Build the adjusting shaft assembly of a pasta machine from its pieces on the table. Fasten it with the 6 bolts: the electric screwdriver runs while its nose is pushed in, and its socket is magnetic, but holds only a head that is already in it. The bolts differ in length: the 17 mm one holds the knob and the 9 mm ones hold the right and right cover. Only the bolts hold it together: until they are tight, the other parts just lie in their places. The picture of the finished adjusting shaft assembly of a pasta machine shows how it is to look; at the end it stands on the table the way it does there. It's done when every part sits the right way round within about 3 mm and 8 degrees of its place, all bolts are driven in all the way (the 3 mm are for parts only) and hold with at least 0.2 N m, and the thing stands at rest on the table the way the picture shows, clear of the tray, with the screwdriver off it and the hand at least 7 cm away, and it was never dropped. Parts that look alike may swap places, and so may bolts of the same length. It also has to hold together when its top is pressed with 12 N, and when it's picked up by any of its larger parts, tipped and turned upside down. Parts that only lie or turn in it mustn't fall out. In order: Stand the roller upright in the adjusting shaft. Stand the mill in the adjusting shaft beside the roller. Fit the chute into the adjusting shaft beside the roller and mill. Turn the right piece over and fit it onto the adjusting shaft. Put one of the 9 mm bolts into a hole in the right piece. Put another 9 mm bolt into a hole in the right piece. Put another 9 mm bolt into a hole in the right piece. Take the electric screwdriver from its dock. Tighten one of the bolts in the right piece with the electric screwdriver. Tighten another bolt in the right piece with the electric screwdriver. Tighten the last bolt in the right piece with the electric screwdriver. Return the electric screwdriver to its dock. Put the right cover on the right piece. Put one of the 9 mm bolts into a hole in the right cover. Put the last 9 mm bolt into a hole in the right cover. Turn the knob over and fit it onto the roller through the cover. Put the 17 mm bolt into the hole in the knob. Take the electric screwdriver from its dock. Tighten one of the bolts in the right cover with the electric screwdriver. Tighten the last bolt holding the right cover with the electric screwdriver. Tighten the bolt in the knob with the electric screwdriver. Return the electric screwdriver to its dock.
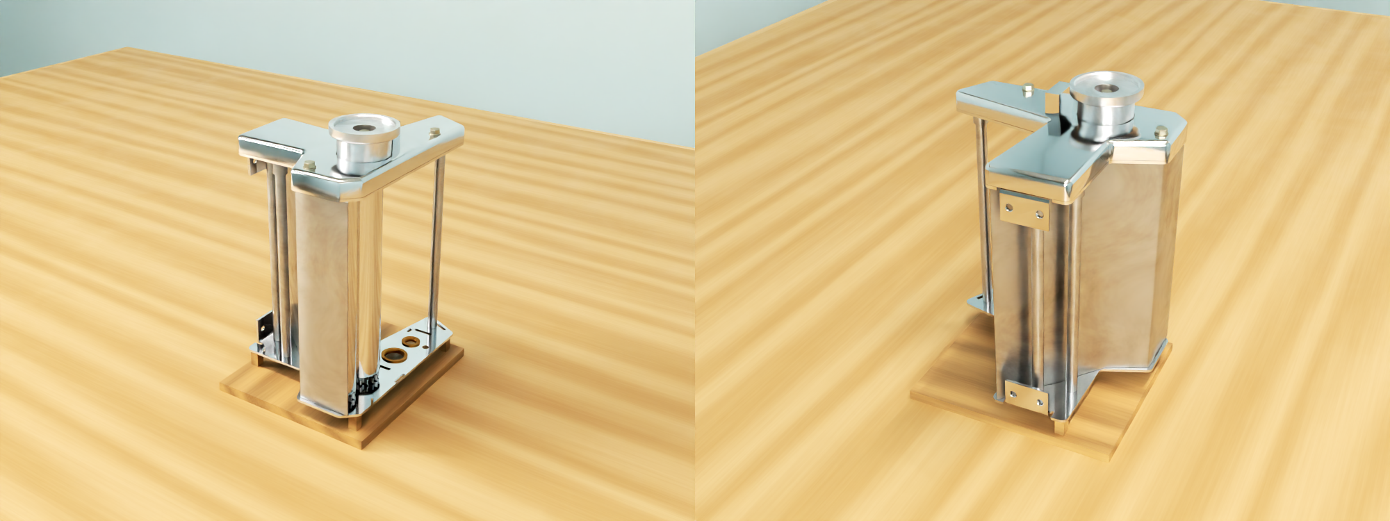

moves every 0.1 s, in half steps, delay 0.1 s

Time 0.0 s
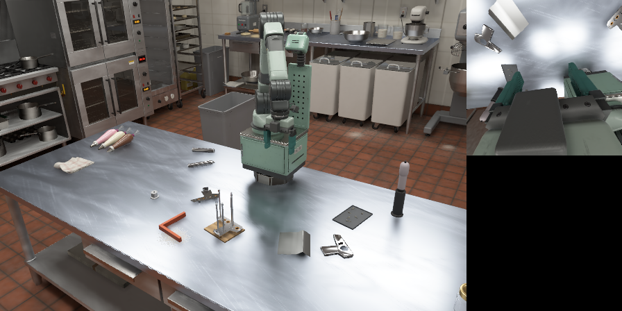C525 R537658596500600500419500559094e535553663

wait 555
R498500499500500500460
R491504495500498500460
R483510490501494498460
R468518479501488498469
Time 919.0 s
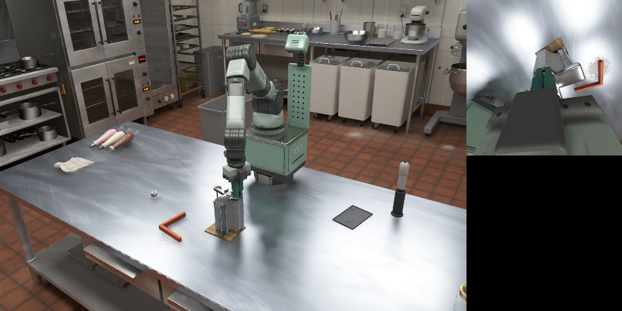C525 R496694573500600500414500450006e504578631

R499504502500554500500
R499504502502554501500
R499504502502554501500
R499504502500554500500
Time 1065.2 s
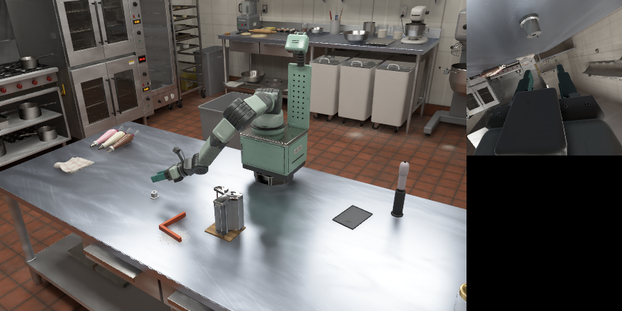C525 R403710646409537519474486404050e501625607

R490530501515472490500
R493524500512478491500
R495516501510484494500
R497508501506490497500
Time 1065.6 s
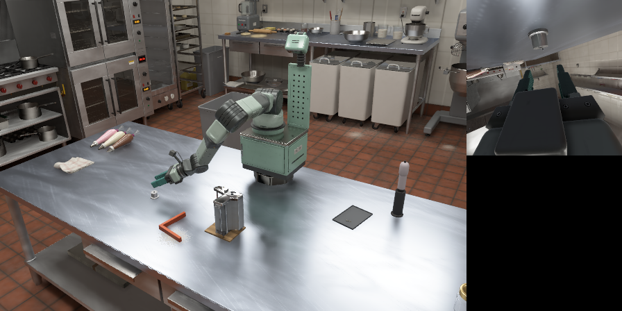C525 R401716647409542506492498400050e493627610

hold
hold
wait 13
R500502500500500500503
R497506501
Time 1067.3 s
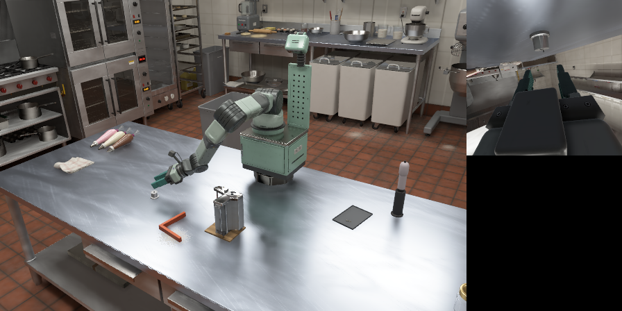C525 R401717647410542504495500400050e492627611

R496514500
R493524500500500500495
R489534499e493536500
R488538500
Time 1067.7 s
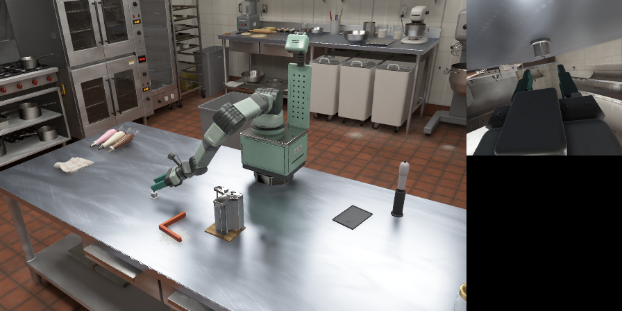C525 R400721647410543504495500400053e491630611

R489540499500500500506
R492536498
R496528500
R499518502
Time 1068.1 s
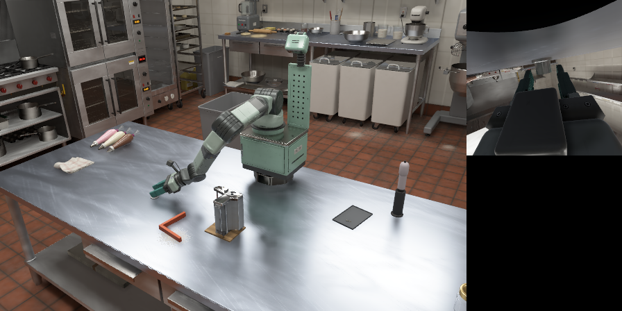C525 R398729646410542504495500400048e489638611

R500510500
hold
hold
hold
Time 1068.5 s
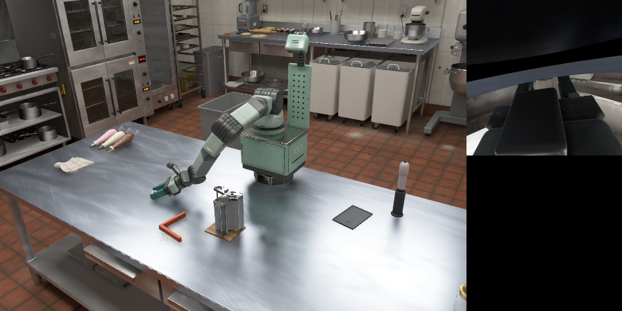C525 R398731646410542504495500400048e488641612

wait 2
R500502500
R500504500
R500506500
R501508498
R501508498
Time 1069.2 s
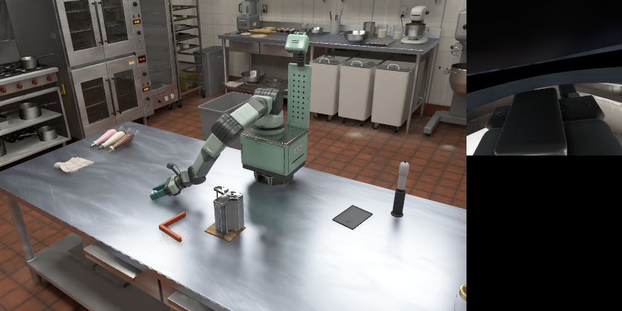C525 R398732646410543504495500400048e488642612

R500500500
hold
hold
hold
